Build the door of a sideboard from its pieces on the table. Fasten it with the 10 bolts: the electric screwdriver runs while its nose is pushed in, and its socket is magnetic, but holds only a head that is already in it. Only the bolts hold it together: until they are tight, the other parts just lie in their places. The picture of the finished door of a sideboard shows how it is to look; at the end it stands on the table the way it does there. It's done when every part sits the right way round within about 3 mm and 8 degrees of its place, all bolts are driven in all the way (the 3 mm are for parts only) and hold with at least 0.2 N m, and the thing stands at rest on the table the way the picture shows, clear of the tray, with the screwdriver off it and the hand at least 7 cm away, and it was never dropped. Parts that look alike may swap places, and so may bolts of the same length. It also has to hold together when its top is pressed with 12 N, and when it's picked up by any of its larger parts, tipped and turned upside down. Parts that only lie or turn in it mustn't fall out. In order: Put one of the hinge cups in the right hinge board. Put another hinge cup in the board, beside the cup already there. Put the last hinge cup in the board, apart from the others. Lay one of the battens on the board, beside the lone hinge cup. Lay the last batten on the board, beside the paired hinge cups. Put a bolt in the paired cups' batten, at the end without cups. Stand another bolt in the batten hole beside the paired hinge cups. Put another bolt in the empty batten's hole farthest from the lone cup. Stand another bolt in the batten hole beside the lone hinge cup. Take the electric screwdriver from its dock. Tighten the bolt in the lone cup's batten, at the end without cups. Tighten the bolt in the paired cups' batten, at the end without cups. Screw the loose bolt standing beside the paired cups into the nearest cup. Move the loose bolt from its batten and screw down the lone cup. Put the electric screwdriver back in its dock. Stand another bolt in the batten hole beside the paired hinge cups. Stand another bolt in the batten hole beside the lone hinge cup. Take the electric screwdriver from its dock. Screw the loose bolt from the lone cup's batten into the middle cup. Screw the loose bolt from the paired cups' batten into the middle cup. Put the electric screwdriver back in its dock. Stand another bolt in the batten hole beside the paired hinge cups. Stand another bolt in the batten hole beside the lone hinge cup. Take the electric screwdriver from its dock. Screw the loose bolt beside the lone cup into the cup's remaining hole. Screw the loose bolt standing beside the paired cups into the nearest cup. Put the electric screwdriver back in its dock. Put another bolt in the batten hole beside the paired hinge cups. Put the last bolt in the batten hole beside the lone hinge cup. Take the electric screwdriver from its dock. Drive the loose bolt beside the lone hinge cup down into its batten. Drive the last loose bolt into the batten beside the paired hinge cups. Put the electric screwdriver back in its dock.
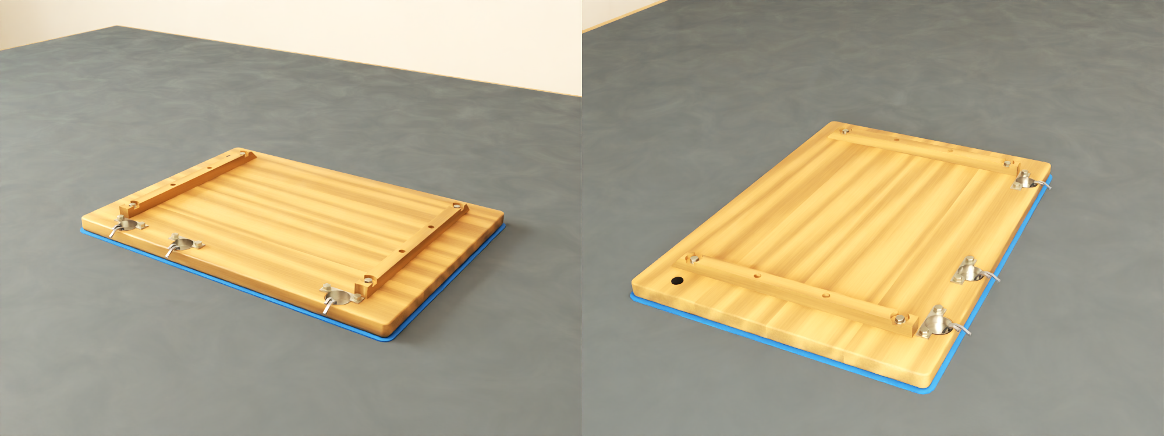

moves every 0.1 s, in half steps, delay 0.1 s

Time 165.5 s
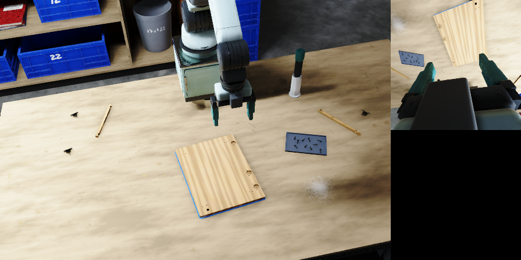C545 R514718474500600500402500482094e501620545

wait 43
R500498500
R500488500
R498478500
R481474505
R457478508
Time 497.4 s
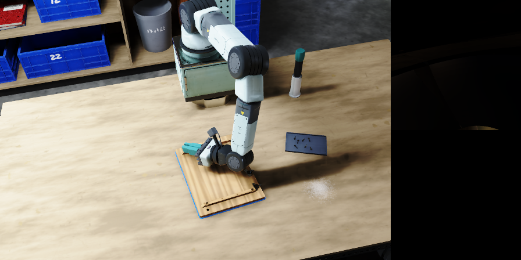C545 R472782508418528551447500415006e528691509

hold
hold
hold
R500502500
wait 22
R498502500
hold
hold
hold
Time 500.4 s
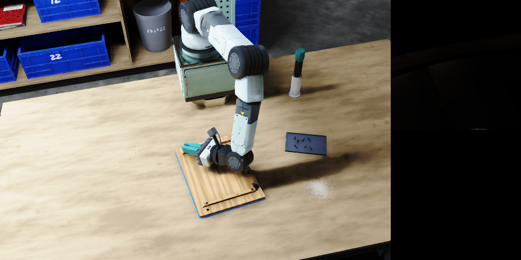C545 R472782508418527551447500415006e528691509

hold
hold
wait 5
R498502499
hold
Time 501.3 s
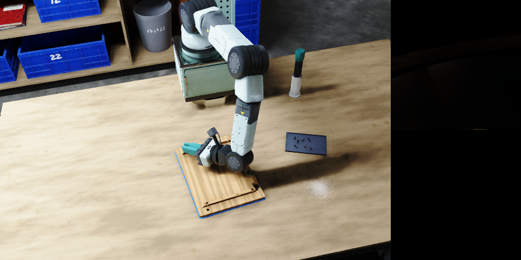C545 R472782508418527551447500415006e528691509

hold
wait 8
R498500500
R498502500
hold
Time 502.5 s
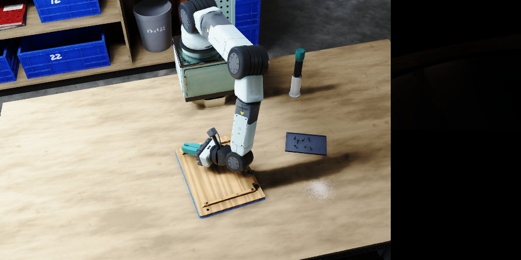C545 R472782507418528551447500415006e528691509

hold
hold
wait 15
R498502499
hold
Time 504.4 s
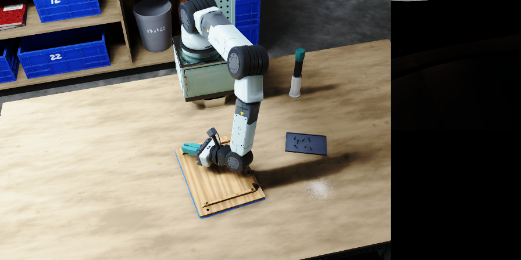C545 R472782507418527551447500415006e528691509

hold
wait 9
R500502498
hold
hold
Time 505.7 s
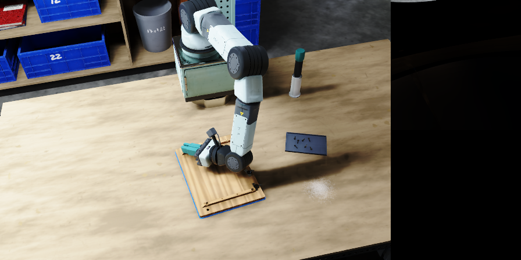C545 R472782507418527551447500415006e527691509

R500500498
hold
hold
hold
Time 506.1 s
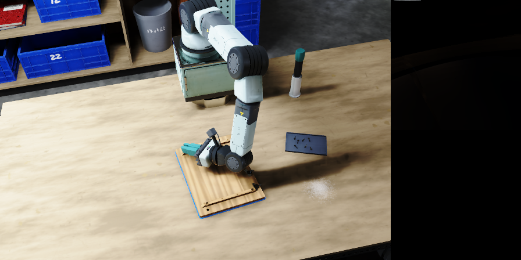C545 R472782507418528551447500415006e527691509

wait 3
R500502500
hold
hold
R500504500
hold
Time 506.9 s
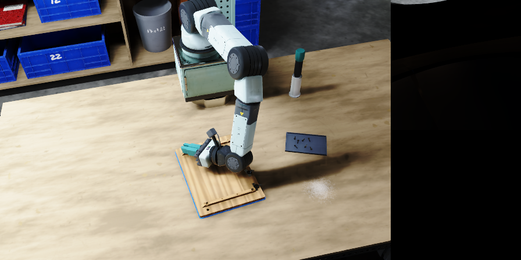C545 R472782507418527551447500415006e527692509

R500502500
hold
hold
hold
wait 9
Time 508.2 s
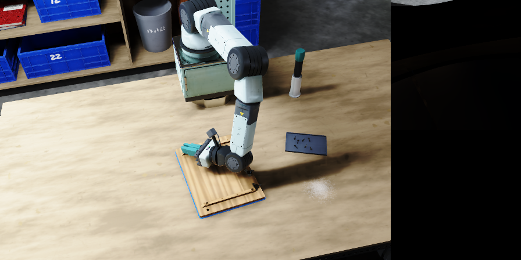C545 R472782507418527551447500415006e527692509

hold
hold
hold
hold
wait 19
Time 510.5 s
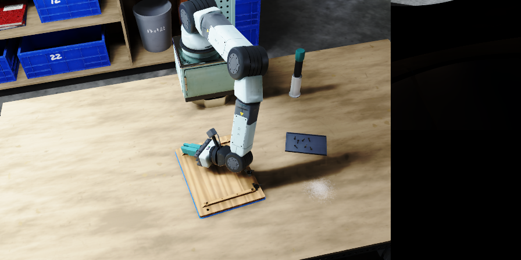C545 R472782507418527551447500415006e527692509

hold
hold
hold
hold
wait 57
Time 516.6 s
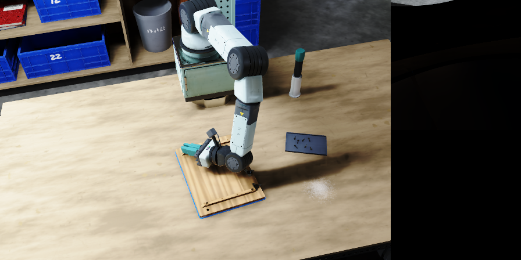C545 R472782507418527551447500415006e527692509

hold
hold
hold
hold
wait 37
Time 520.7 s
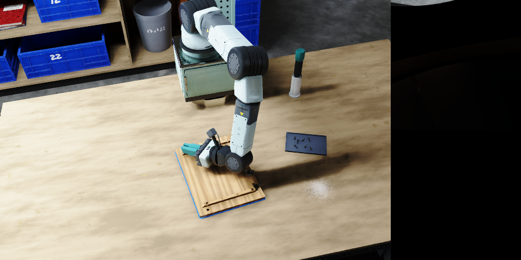C545 R472782507418527551447500415006e527692509

hold
hold
hold
hold
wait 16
